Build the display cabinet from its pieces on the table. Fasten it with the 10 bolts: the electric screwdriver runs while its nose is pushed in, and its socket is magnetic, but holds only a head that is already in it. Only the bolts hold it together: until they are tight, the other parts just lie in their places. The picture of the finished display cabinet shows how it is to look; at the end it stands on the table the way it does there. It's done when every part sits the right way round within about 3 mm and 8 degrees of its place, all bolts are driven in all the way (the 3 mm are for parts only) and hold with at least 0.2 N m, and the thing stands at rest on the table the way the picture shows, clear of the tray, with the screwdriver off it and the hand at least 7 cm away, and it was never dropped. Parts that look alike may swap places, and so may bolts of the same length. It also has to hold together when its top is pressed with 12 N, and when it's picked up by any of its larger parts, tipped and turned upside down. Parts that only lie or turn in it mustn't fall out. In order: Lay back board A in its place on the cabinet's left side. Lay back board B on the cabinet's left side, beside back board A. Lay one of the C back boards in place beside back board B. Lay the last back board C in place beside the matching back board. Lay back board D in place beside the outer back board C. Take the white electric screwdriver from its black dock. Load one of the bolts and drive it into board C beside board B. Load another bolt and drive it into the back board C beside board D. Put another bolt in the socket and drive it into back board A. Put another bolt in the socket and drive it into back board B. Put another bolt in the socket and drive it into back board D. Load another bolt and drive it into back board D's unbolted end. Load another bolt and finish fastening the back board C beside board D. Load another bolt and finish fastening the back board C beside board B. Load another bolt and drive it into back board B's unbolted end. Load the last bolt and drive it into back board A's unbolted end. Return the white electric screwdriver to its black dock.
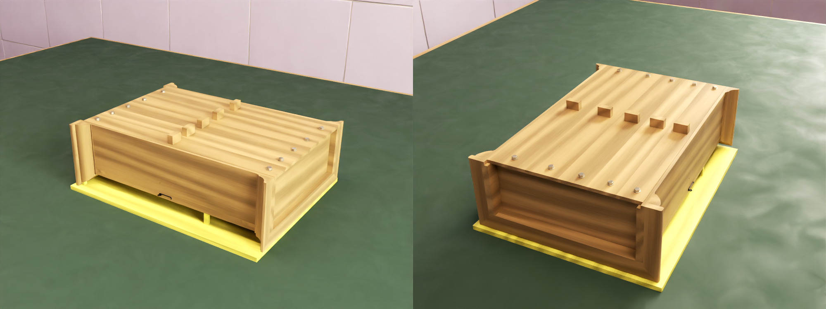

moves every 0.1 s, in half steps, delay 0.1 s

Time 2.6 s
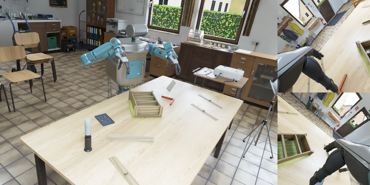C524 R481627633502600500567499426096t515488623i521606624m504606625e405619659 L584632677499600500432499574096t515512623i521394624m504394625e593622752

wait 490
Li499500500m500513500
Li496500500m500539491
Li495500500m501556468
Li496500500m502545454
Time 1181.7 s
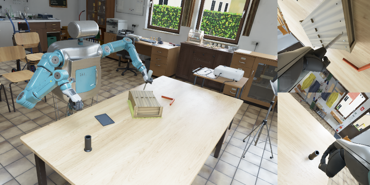C524 R421657517502600501581498441000t518540606i520550607m507544566e345653531 L548658675588542521502451587000t536437603i520466572m506466571e478596744

L497506495t497497499
L499504496t497497498
L499502497t497496498
L498502499t497496498
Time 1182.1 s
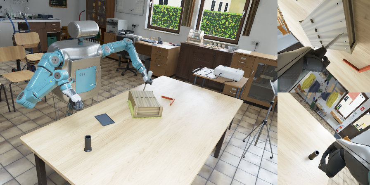C524 R422657516502600501581498441000t518540606i520550607m507544566e345653531 L547659674588541521502451587000t536436602i520466572m506466571e479598744

L496504499
Lt498498499
L499502497
hold
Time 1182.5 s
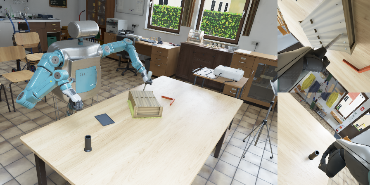C524 R422657517502600501581498441000t518540606i520550607m507544566e345653531 L547660674588542521502451587000t536436602i519466572m506466571e479598744

Lt498497499
L498500499497500501500t497497499
Lt497496498
L500498500499500502500
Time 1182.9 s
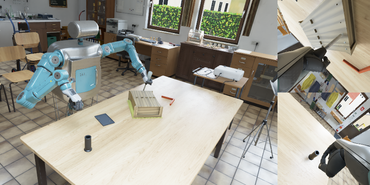C524 R421657517502600501581498441000t518540606i520550607m507544566e345653531 L547660674588542521502451587000t536437603i519466572m506466571e479598744

Lt497495498
Lt497496498
Lt498498499
Lt499498499
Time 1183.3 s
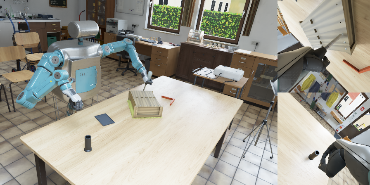C524 R421657517502600501581498441000t518540606i520550607m507544566e345653531 L547660674588542521503451587000t536436603i519466572m506465571e479598744

hold
hold
L498498499498498499500t498497498
L494494506492498493500t497496498
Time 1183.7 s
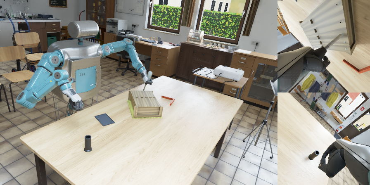C524 R421657517502600501581498441000t518540606i520550607m507544566e345653531 L547660674588542521502451587000t536437603i519466572m506466571e479598744

L487490515485498489500
L482490522480500483500
L482490522477500480500t497496498
L480490521477500482500t496495498
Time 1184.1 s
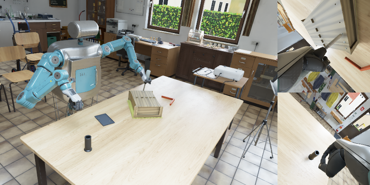C524 R421657516502600501581498441000t518540606i520550607m507544566e345653531 L544658678593533517496463593000t536436603i519466572m506465571e474593747

L484490518480500485500
L491498510488500492500t496495497
L499504504t498497498
L502508501t499498499
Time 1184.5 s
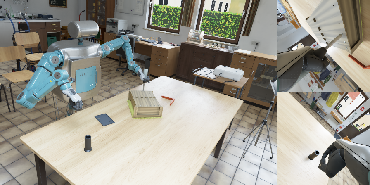C524 R421657517502600501581498441000t518540606i520550607m507544566e345653531 L542658681595528514494473596000t535436602i519466572m506465571e471592749

L500510500500500500500
L497512501
L497512501m500492484
Lt498497498
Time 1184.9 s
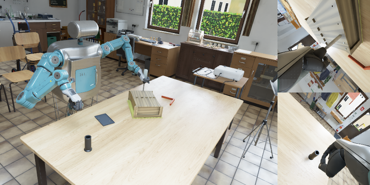C524 R421657516502600501581498441000t518540606i520550607m507544566e345653531 L542659681595528514494473596000t536437603i519466572m505466571e471593749

L500510500t497496498
hold
Lt497495498m501492484
L501510498t498497499
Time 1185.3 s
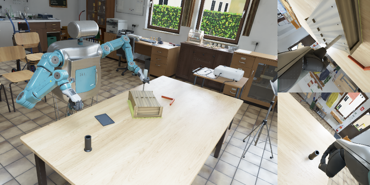C524 R421657516502600501581498441000t518540606i520550607m507544566e345653531 L542659681595529514494473596000t535436603i519466572m505465571e471593748

Lt499498499
Li503490484
hold
Lt498496498
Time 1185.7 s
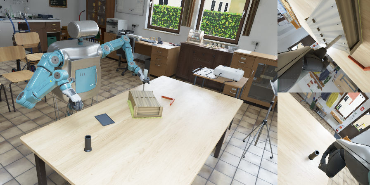C524 R421657516502600501581498441000t518540606i520550607m507544566e345653531 L542659681595529514495473596000t536437603i520466572m505466571e471593748

Lt498497498
hold
Lt498498499
hold
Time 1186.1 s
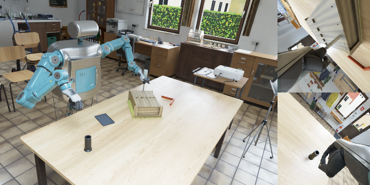C524 R421657516502600501581498441000t518540606i520550607m507544566e345653531 L542659681595529514495473596000t536437603i520466572m505466571e471593748

L500510500m502492484
L498510499
hold
hold
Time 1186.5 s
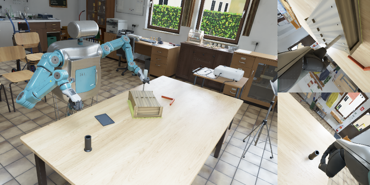C524 R421657516502600501581498441000t518540606i520550607m507544566e345653531 L542659681595529514494473596000t536437603i520466572m506466571e471593748

hold
hold
hold
Lm501492484
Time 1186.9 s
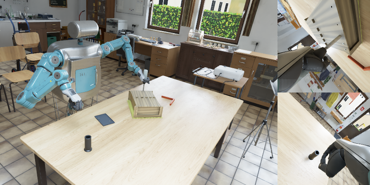C524 R421657516502600501581498441000t518540606i520550607m507544566e345653531 L542659681595528514494473596000t536437603i520466572m506466571e471593748

hold
L498510499
hold
hold
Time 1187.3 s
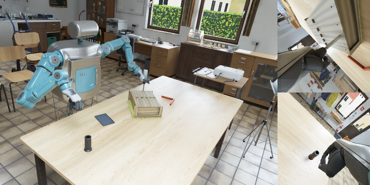C524 R421657516502600501581498441000t518540606i520550607m507544566e345653531 L542659681595528514494473596000t536437603i520466572m506466571e472593748

L499510497
L499512497
hold
hold
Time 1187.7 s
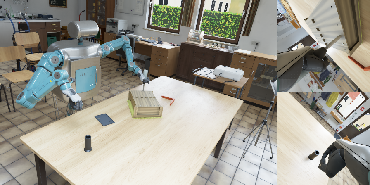C524 R421657516502600501581498441000t518540606i520550607m507544566e345653531 L542660681595528514494473596000t536437603i520466572m506466571e472593748

L498510499
hold
hold
L498510499i502490485m500492484
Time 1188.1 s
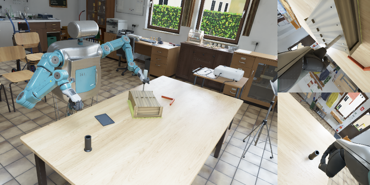C524 R421657516502600501581498441000t518540606i520550607m507544566e345653531 L542660681595528514494472596000t536437603i520466572m506466571e472593748

hold
hold
hold
Lt498497499
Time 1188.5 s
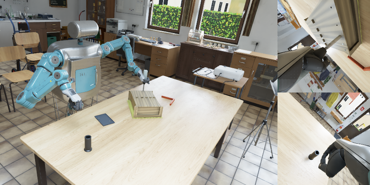C524 R421657516502600501581498441000t518540606i520550607m507544566e345653531 L542660681595528514494473596000t536437603i519466572m505466571e472593748

Lt498496498m501492484
Lt497496498
L499508497
Lt497495498
